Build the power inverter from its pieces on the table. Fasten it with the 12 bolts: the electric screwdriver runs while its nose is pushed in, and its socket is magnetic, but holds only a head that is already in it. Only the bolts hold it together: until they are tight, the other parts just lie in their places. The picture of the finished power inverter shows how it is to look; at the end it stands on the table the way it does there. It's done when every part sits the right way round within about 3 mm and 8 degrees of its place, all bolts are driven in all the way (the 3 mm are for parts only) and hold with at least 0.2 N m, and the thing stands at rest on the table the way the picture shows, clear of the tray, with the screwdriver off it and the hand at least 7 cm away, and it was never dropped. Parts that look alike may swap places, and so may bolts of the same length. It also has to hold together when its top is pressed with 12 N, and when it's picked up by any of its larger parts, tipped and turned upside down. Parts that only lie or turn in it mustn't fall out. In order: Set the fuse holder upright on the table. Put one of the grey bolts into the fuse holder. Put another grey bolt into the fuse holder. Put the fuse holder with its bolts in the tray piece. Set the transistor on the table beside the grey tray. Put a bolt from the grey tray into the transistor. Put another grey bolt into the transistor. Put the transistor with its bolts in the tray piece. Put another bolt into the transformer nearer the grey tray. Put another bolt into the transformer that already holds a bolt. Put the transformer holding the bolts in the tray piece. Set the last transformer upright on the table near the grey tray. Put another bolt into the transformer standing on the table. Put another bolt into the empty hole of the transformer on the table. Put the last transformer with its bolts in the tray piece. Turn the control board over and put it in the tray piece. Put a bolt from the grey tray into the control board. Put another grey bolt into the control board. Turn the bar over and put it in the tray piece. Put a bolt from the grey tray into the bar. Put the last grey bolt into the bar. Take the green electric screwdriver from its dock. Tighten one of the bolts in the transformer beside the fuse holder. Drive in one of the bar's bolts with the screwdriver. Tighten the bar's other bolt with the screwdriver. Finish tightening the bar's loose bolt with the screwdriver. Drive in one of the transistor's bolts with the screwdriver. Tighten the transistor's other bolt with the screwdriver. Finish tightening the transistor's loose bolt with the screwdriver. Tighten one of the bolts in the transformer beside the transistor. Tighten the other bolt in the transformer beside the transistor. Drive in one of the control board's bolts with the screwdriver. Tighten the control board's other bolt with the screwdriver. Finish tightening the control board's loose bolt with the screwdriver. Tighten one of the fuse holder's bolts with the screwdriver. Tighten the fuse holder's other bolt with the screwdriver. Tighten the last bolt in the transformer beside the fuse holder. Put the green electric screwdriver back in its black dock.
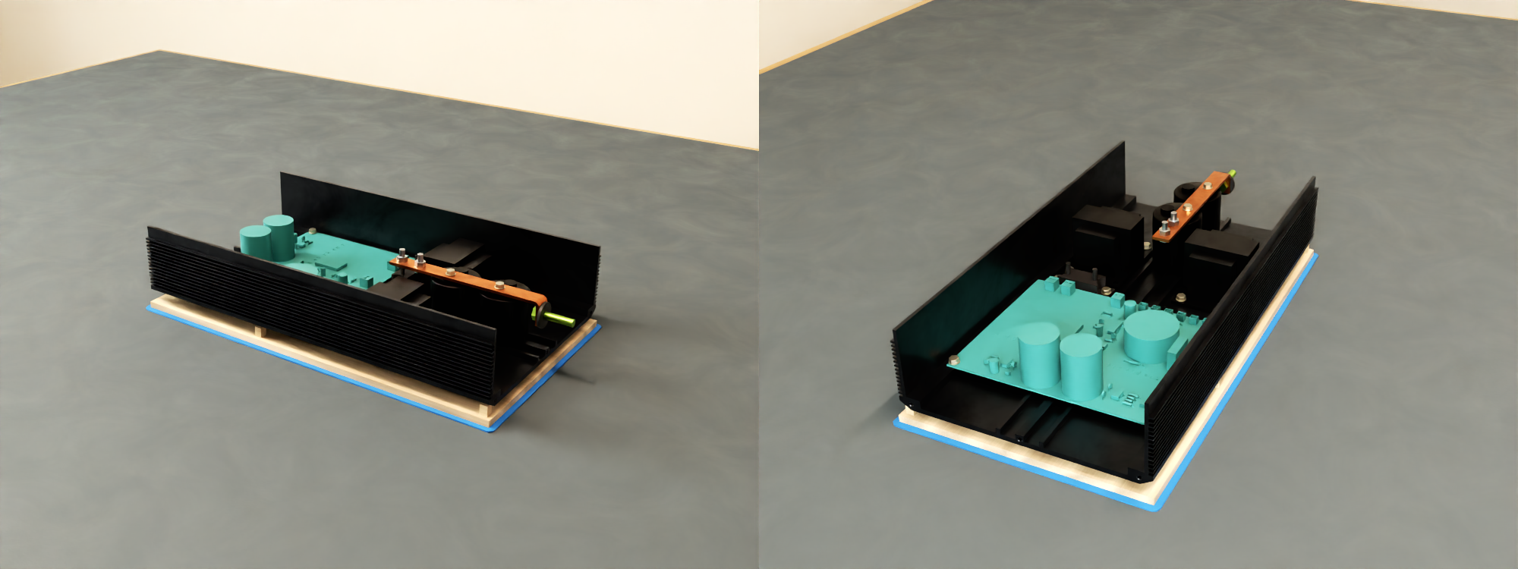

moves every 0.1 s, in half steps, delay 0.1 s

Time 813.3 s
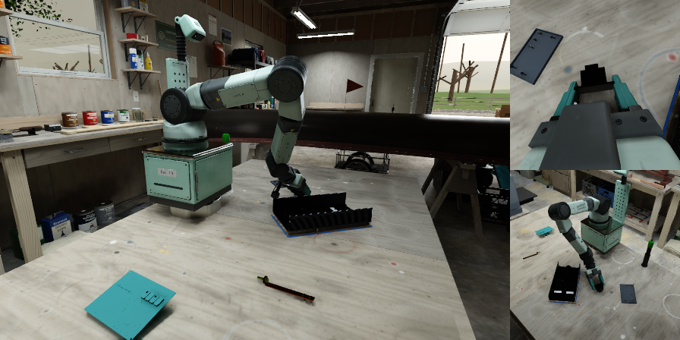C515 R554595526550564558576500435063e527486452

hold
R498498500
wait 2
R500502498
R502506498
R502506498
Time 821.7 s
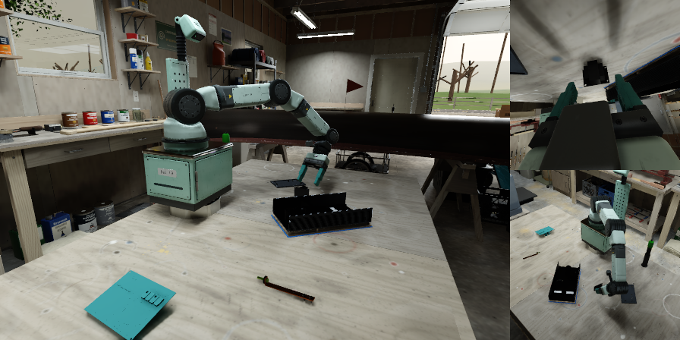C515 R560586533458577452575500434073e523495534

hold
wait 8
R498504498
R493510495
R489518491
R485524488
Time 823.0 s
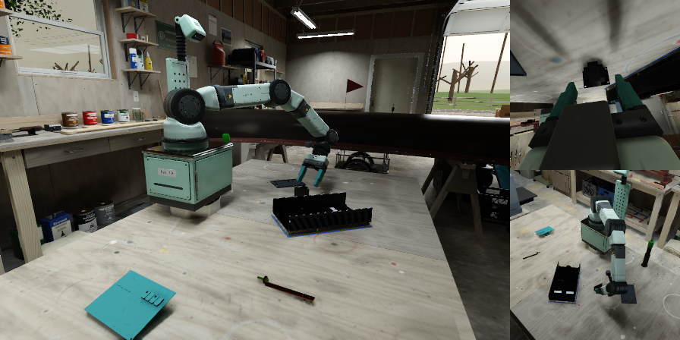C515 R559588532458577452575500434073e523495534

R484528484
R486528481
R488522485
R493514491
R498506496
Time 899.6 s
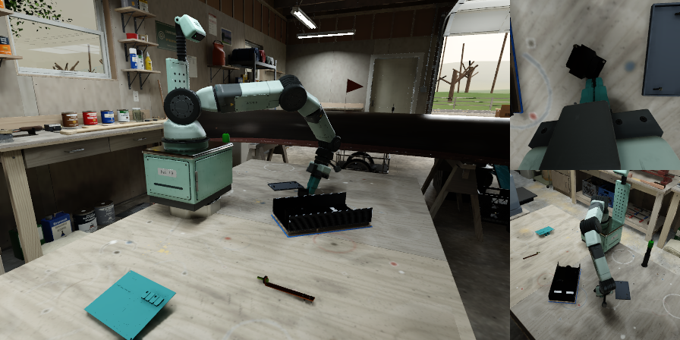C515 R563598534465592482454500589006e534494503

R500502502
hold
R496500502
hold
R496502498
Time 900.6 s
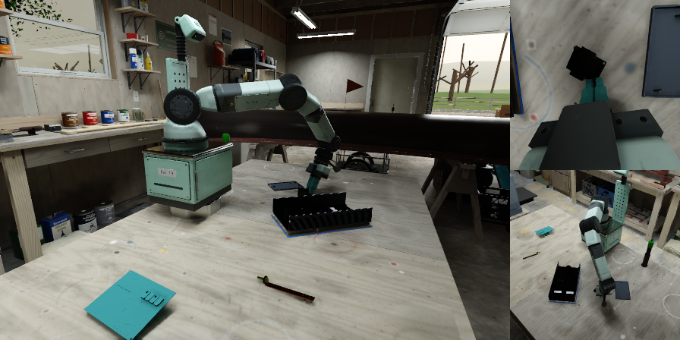C515 R563598534465592482454500589006e535494502

R506500501
R504502504
R501500506
R497500506
R494502505
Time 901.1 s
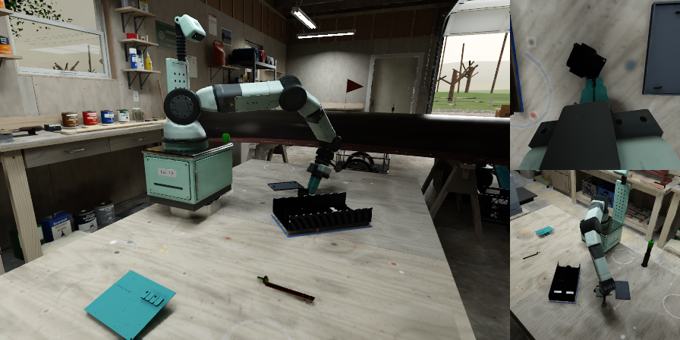C515 R563598534465592482454500589006e534495503

R494502503
R494502499
R495500494
R499500492
R503502494
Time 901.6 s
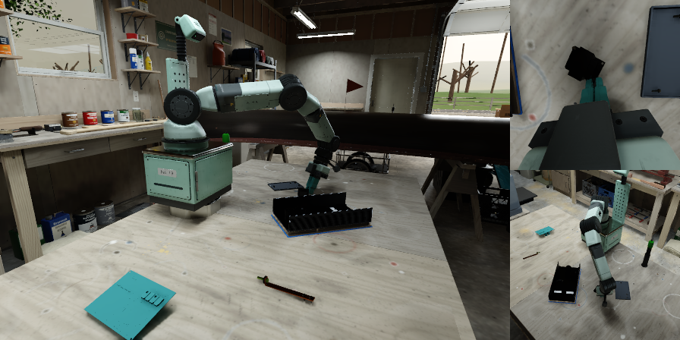C515 R562598534465592482454500589006e534494502

R504502496
R504500500
R502500504
hold
R500502502
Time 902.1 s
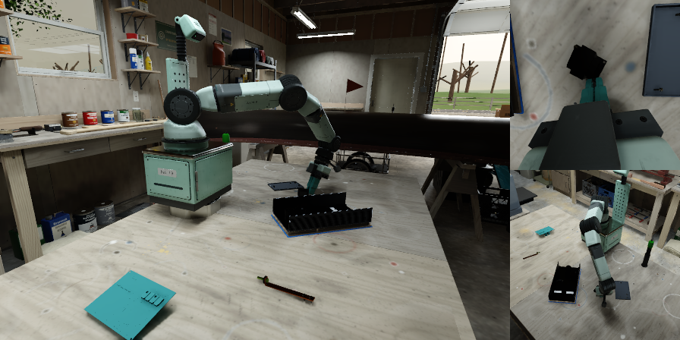C515 R563598534465592482454500589006e534494503

hold
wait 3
Re501504492
hold
hold
hold
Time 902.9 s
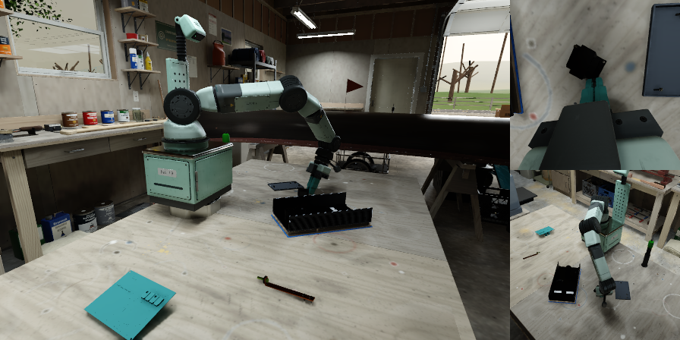C515 R563598534465592482454501589006e535495502

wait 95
R500498502
R500496502
hold
hold
hold
hold
hold
hold
hold
hold
hold
hold
hold
hold
hold
hold
hold
hold
hold
hold
hold
hold
hold
hold
hold
hold
hold
hold
hold
hold
hold
hold
hold
hold
hold
hold
hold
hold
hold
hold
hold
hold
hold
hold
hold
hold
hold
hold
hold
hold
hold
hold
hold
hold
hold
hold
hold
hold
hold
hold
hold
hold
hold
hold
hold
hold
hold
hold
hold
hold
hold
hold
hold
hold
hold
hold
hold
hold
R500502498
hold
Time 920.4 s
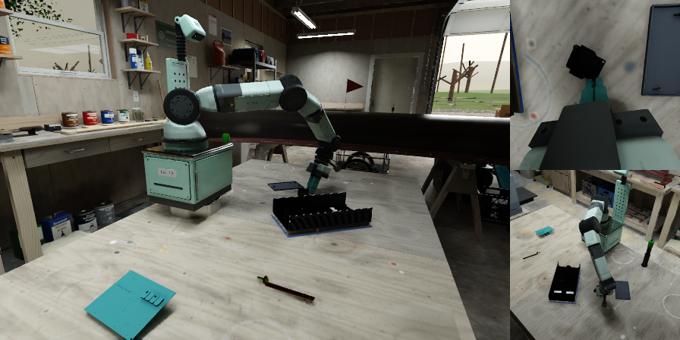C515 R563598534465592482454500589006e535494502

hold
R500502500
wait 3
R500502500
hold
hold
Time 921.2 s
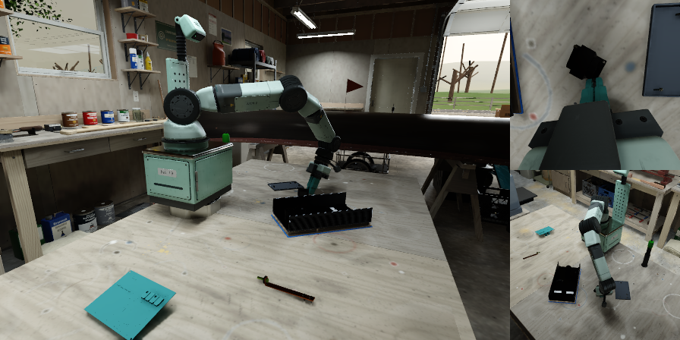C515 R563599534465592482454500589006e535495502

R500500502
hold
hold
R498502500
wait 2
R500500500
R502502498
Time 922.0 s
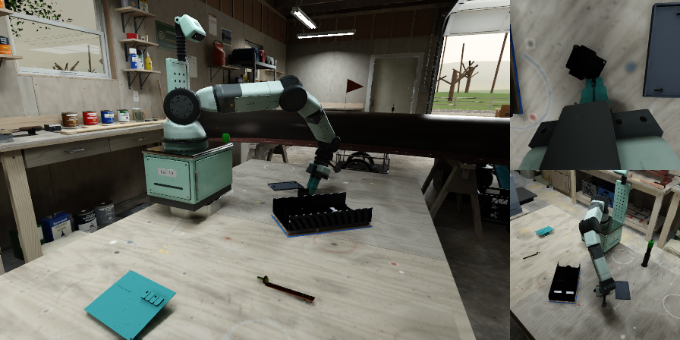C515 R563599534466592482454501589006e535495502

hold
R502500500
hold
R502502502
R500502502
hold
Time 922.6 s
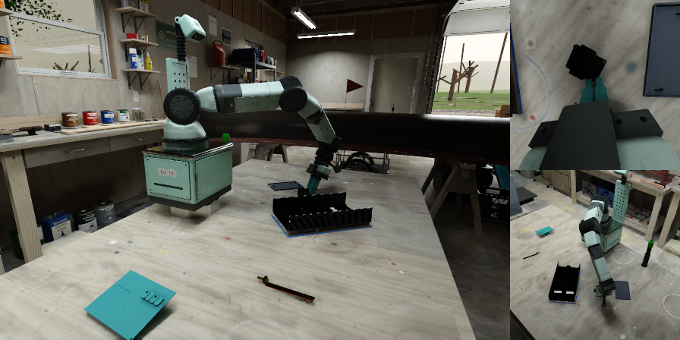C515 R563599534465592482454501589006e535495502

R500500502
hold
hold
R500502500
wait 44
R500500500
R500500502500500500515
R500500502500500500505
hold
hold
hold
hold
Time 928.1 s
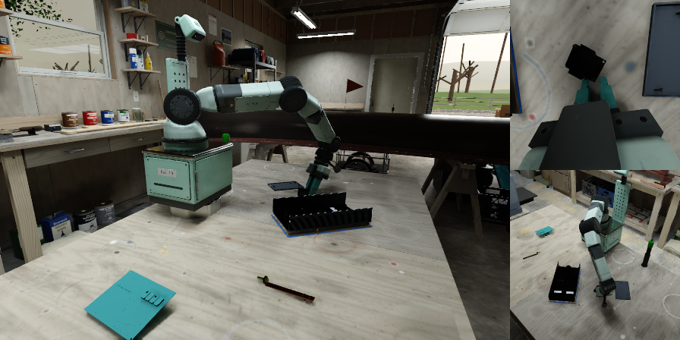C515 R563599534465592482454501589021e535495502

hold
hold
hold
R502496500
R502490500
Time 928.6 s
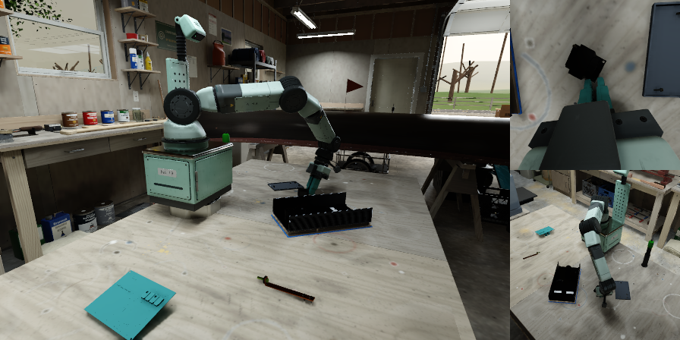C515 R563599534465592482454500589011e535495502

R502478500
R502468502500500500505
R502464502
R502468502
R502480500
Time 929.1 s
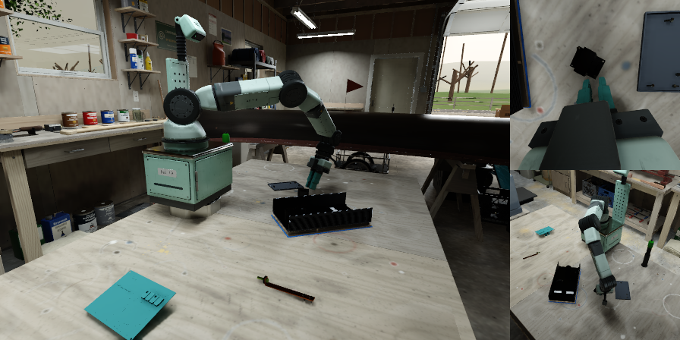C515 R564591534466592482454501589016e534490501

hold
hold
hold
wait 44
R500498500500502500504
R500492500500504498500
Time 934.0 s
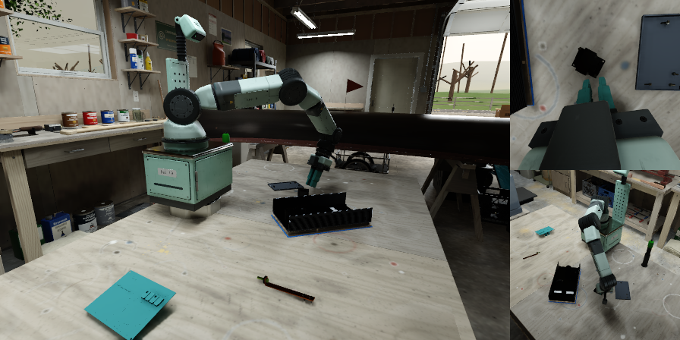C515 R564590534465592482455501589017e534489501

R498486498499506494505
R493482495501514490500
R489478491500522484509
R485478490500530478500
R481480488501538474511
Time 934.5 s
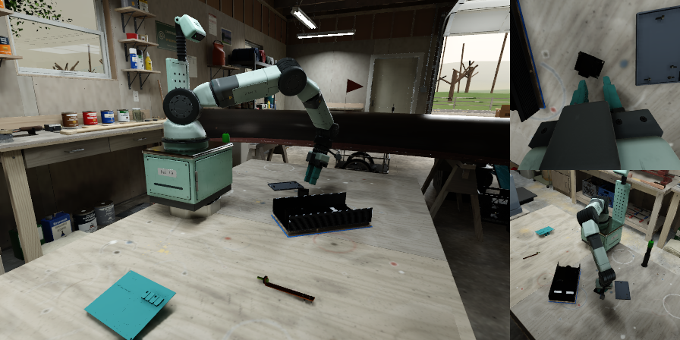C515 R562586533473595486467505594031e532481498

R480486486505544471500
R480494486507544473507
R482502484508540477500
R482506486506536479503
R487506491504526485500
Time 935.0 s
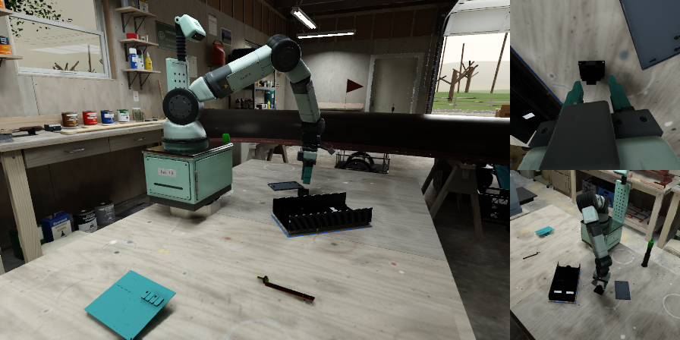C515 R556584529495600498510503599052e524461495

R491506493505518491500
R495508494504510496500
R498506498
R500504500
hold
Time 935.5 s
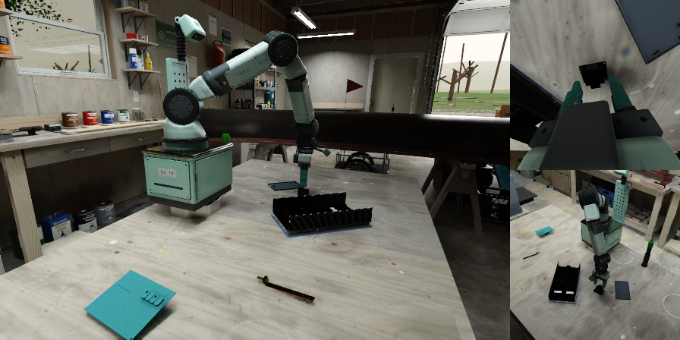C515 R555586528499600500519500598052e523459496

hold
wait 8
R500506500
R500516500
R500526498
R500534498
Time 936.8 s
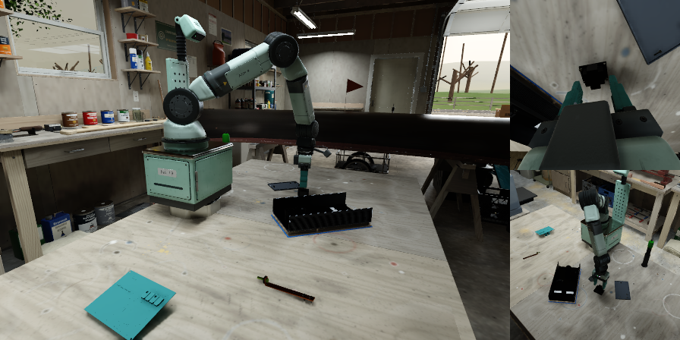C515 R555588528499600500519500598052e525461497

R500534500
R502530500
R504520498
R502512498
R500506500
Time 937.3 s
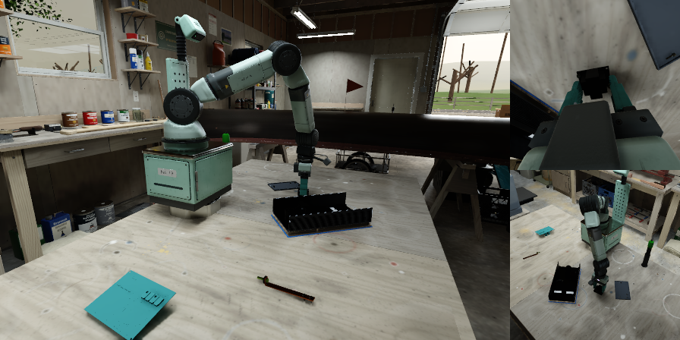C515 R556596527499600500519500598052e527467498

hold
hold
R500498500500500498460
R500498500500500498460
R500500500500500500460
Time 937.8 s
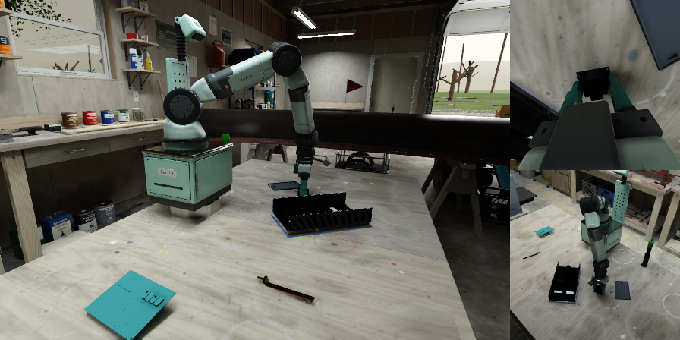C515 R556596527500600500519500598042e527466499

R500500500500500500460
R500500502500500500490
R500500502500500500490
R500500502500500500490
hold
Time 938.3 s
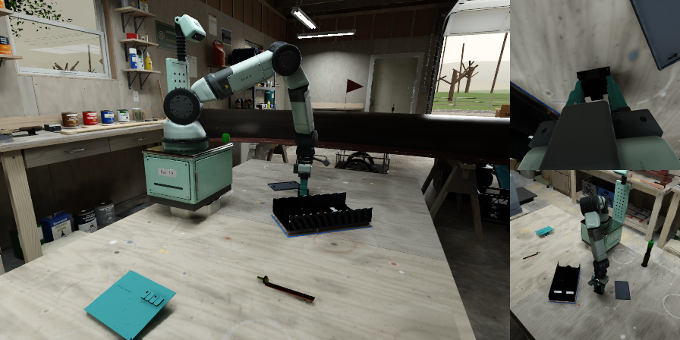C515 R556596527500600500519500598042e527466499

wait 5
R500500500
hold
R500498500
R500494498
R500484496
R501470494
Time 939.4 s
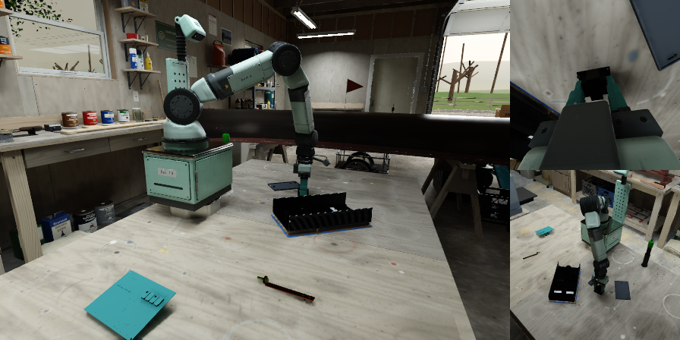C515 R555596527500600500519500598042e526465498

R501458492
R501456490
R501466490
R501476492
R500486496
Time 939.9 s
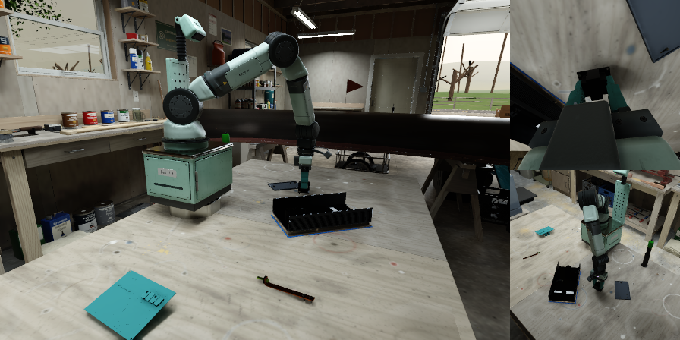C515 R556587525500600500519500598042e523459494

hold
R500496500
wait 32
R500492500
R500484500
R500474496500502500500
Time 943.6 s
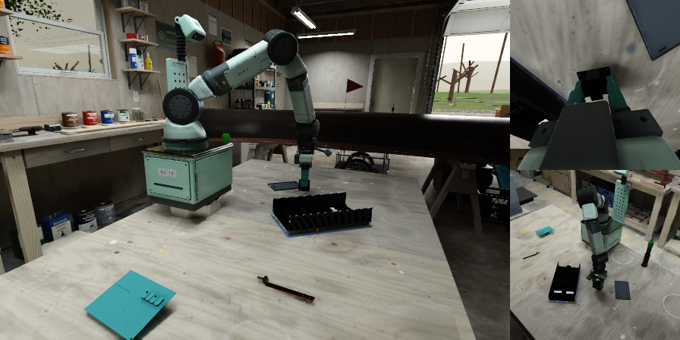C515 R556585524500600500519500598042e523457493

R501464488500506502500
R502460478500510502500
R504462463500516500500
R507468449500524500500
R507478437500530500500
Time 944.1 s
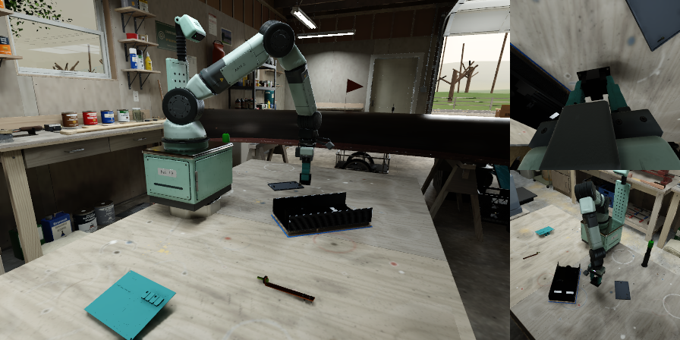C515 R556576518500600500529500596042e518451486

R506486427500536500500
R505494419498538500500
R507496415498540500500
R505498417500538500500e490494467
R501498417500538500500
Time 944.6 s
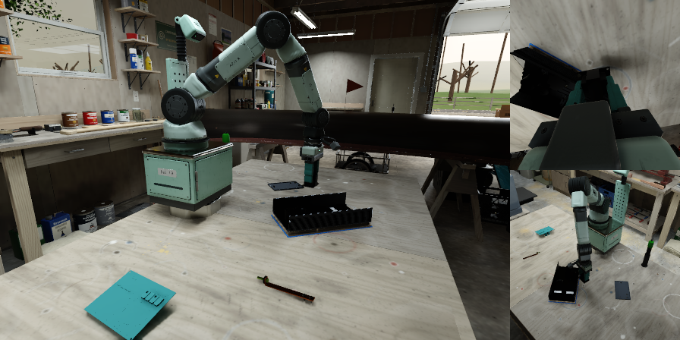C515 R558574497500600500560500580042e515448477

R495498420500538500500
R493496420500540500500
R489492421498540500500
R486490425498536500500
R482492424500536500500
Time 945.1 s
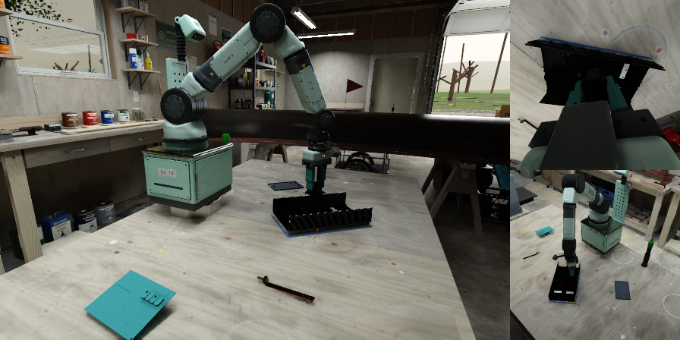C515 R556573475500600500585501553042e511446467

R480498428500534500500
R481510438500530500500
R487522453500522500500
R493530471500514500500
R496532482498510500500
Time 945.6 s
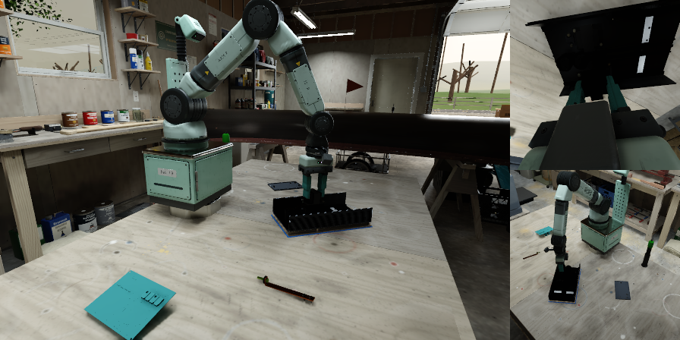C515 R551576459500600500596500529042e511448459

R501534492
R502532498
R502524498
R502516500
R502512500
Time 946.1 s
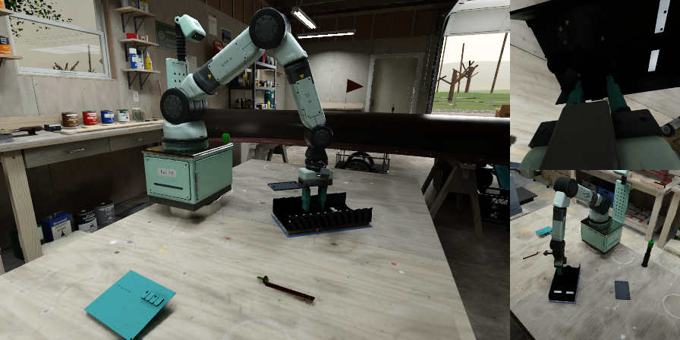C515 R552585457500600499597501526042e515454459

R500508500
hold
hold
hold
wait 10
R502500500
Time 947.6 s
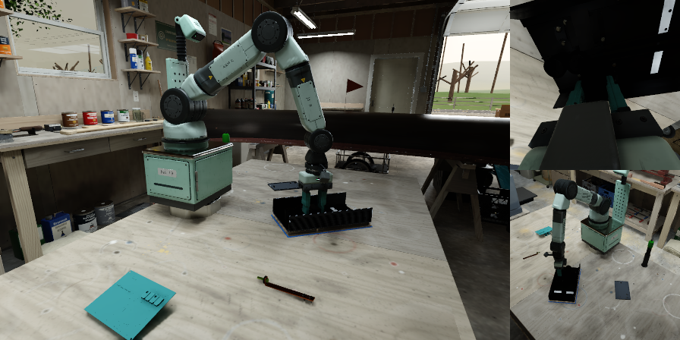C515 R552587457500600499597501526042e516455459

R502502500
R500504500502500498500
R498504500
R498506500500500500500
R500506500
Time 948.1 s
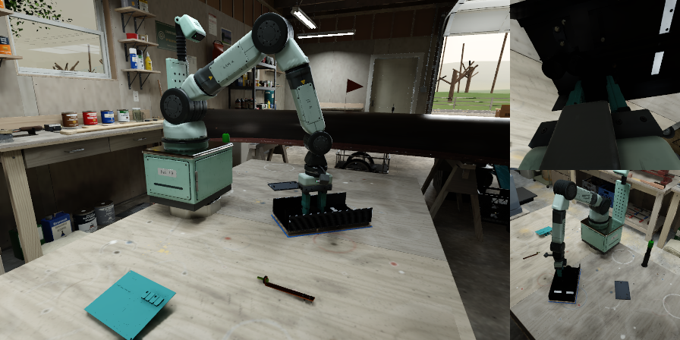C515 R552588457501600500597500526042e516456458

R500506500
R500506500
R502506500
R500506500
R500506500
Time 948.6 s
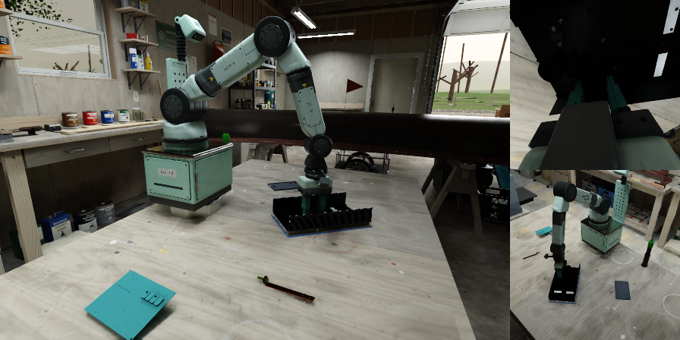C515 R552591457500600500597500526042e518458459

R500506500
R500504502
R500502502
R500498500
hold
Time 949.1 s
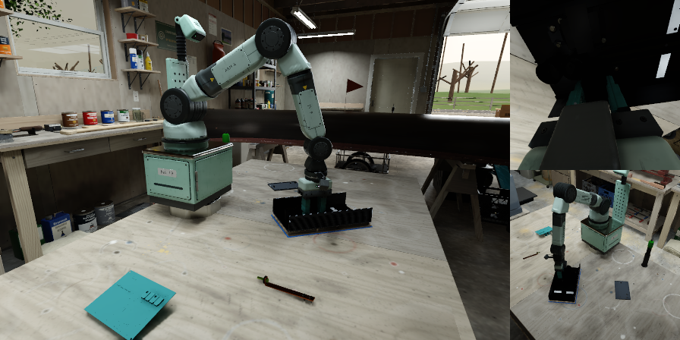C515 R552592457500600500597500526042e518459459

hold
hold
hold
hold
R500500502500500500514
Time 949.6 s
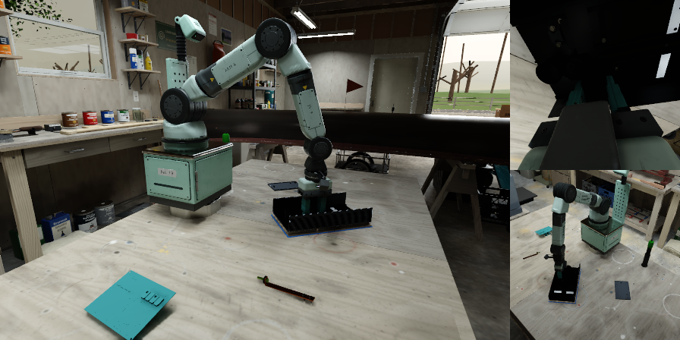C515 R552592457500600500597500526042e518459459

R500500502500500500507
hold
R500500500
hold
hold
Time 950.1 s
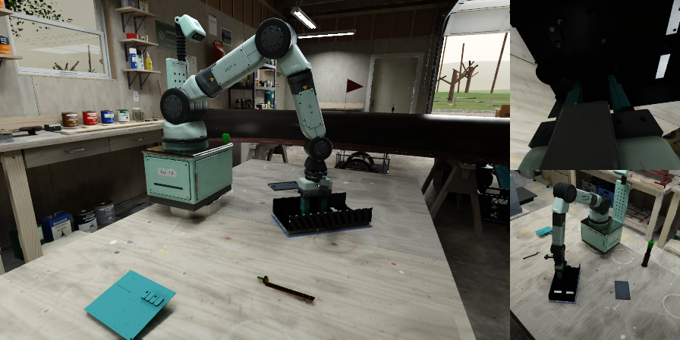C515 R552592457500600500597500526049e518459459

hold
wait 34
R500494500
R500488500
R500476500
R498464502
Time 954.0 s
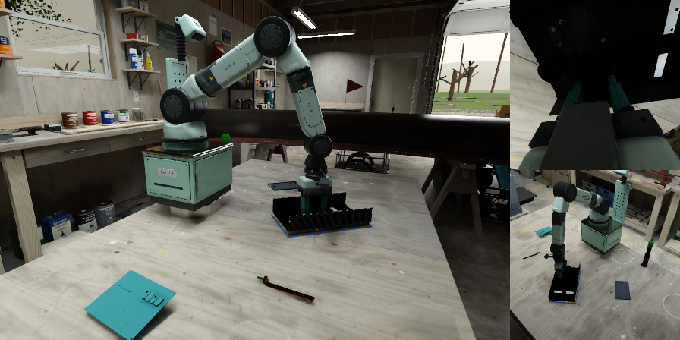C515 R552589457500600500597500526049e517457459

R498452502
R496444498
R491446491500504500500
R482452484500510500505
R469458471500518500500
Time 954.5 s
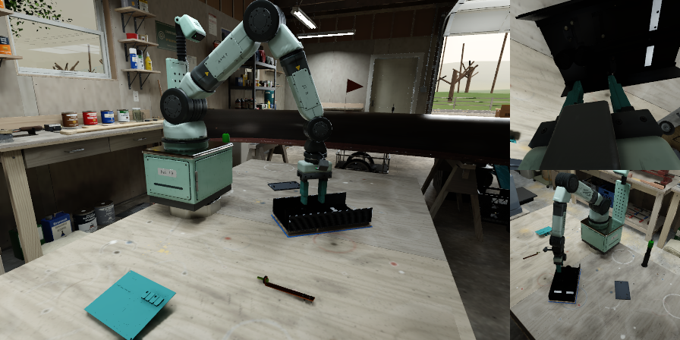C515 R549576456501600499597500523049e508446458

R453464455500524500500
R441472440502530500500
R432478429502534500500
R432482425500536502500
R431482421500538502505
